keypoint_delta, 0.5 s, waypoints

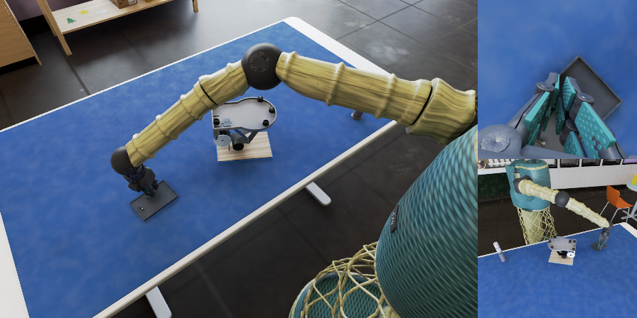R -316 952 601, 7 98 20, 95 0 -32, 8. Base. Camera 981, 0 79 61, 100 0 0

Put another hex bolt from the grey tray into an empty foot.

R522368490535474563519474567 B500500500
